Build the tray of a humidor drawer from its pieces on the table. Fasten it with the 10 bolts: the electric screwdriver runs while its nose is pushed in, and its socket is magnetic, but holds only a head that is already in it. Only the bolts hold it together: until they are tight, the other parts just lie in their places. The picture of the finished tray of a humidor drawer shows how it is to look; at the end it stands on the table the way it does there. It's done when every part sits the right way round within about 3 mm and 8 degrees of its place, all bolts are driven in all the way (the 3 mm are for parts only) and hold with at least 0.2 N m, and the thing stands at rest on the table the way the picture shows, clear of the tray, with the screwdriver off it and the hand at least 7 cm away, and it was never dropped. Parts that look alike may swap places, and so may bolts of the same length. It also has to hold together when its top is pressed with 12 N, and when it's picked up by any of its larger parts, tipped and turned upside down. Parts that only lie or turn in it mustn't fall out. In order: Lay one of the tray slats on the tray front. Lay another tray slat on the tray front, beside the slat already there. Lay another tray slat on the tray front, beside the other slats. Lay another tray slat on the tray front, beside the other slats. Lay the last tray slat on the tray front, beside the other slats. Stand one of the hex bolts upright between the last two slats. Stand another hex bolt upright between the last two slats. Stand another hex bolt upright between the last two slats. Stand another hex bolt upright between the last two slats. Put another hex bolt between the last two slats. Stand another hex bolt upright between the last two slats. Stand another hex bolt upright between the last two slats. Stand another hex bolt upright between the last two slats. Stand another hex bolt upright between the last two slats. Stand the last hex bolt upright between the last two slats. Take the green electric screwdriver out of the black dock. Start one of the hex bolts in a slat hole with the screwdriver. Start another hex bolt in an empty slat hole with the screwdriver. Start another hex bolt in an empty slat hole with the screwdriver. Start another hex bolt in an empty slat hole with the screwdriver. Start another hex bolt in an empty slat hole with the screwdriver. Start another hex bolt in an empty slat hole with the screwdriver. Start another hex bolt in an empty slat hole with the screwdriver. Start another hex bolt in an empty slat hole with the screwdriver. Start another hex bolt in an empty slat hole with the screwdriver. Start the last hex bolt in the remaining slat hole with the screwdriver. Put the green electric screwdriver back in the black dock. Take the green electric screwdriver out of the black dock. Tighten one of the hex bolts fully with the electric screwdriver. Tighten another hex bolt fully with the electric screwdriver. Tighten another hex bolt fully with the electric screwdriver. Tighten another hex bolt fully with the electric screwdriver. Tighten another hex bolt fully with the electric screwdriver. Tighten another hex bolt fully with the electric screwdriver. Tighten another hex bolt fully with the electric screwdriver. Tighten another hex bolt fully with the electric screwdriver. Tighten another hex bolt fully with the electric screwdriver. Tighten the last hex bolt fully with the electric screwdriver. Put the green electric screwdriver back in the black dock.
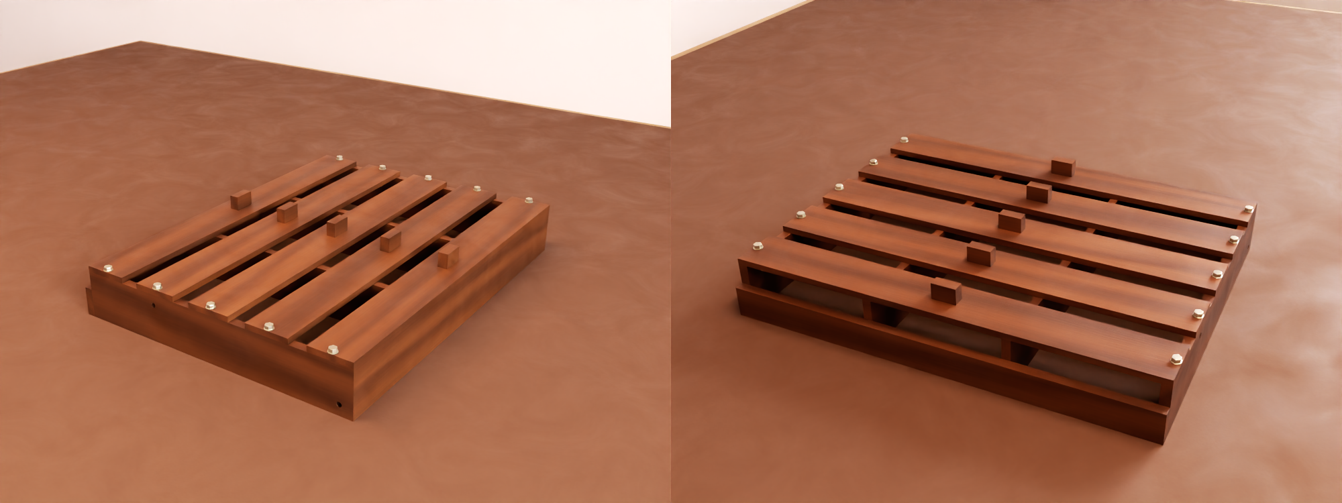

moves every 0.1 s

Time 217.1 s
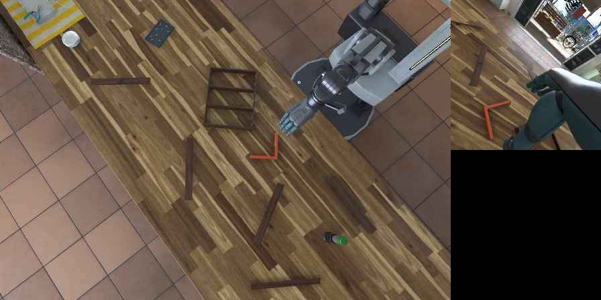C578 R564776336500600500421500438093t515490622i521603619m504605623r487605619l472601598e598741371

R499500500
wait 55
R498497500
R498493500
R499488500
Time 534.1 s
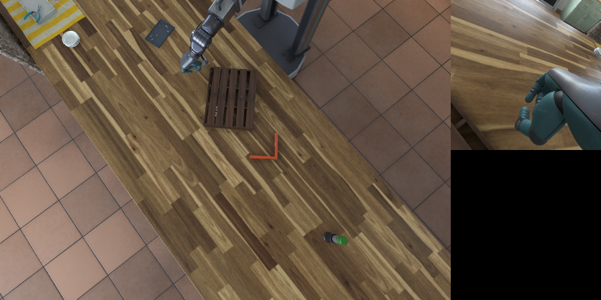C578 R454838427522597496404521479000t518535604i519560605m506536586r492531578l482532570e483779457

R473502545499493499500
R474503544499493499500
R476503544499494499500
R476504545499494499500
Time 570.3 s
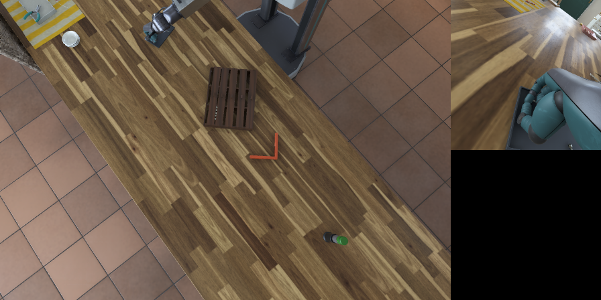C578 R394858481494598483432509573000t518542601i520554601m507533578r492529570l483530562e440800482

R499504500i499502502m500502505r499501504l500501506
R499503499t499499502i499501501r500501504
Rt500502501i500499500m500500501r500500499l500501501
R500503500i500498500m500499496r500499496l501500498
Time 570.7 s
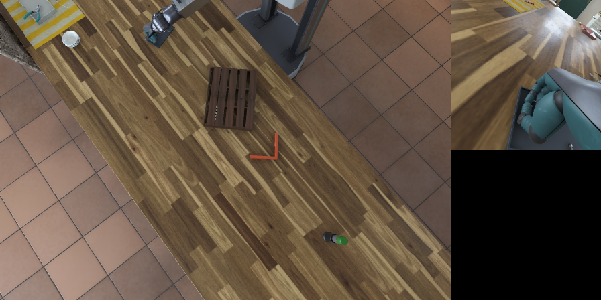C578 R394858480494598483433509573000t518542601i520554602m507535583r492530575l483531567e440799482

Rl501500497
Rm500499496r500499496l501500497
Rm500499496r500499496l501500497
hold
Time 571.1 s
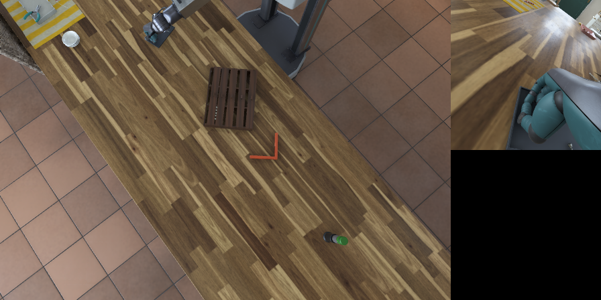C578 R394858481494598483433509573000t518542602i520554602m507533577r492529571l483531562e440799482

Rm500500497r500500497
Rr500500497l500500499
R499502500
R499500500m500500499r500500497
R499498499t500501500
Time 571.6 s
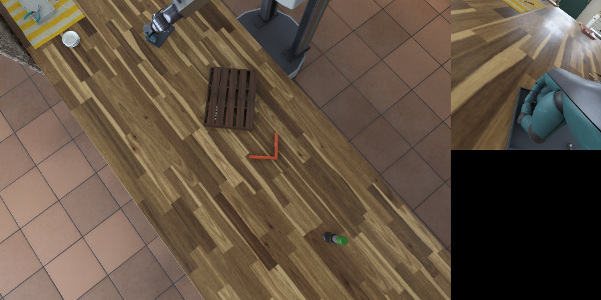C578 R394858481494598483433509573000t518542602i520554602m507533575r492529568l483531560e440799482

R499496499t500502500r500501498
R499494500m500500501r500501499l501500501
R499492500
Rl501500502
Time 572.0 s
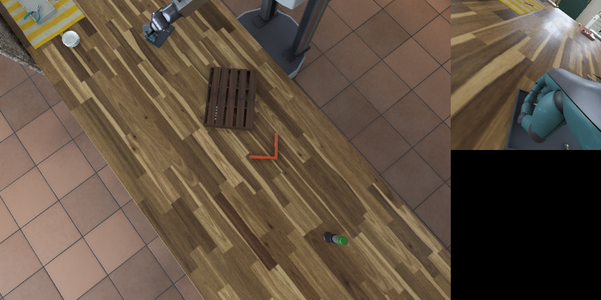C578 R394856480494598483433509573000t518543603i520554603m507533575r492529567l483531560e440797482

R500498500m500500501r499500500
hold
hold
Rm500500501
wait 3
Rr500501500
R502499498500499500500
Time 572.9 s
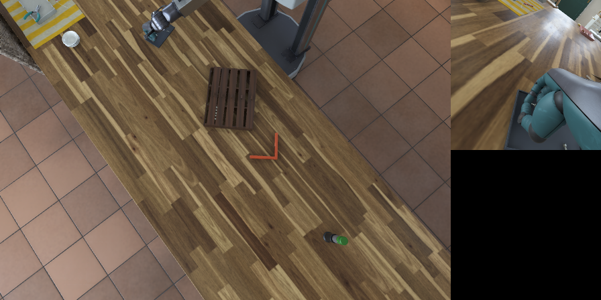C578 R394855480494598483433509573000t518543603i520554603m507533576r492530569l483531561e440796482

R506498496500498500500
R512496493500497499500r500500499
R517494489500496499500
R522492486500495499500l500500501
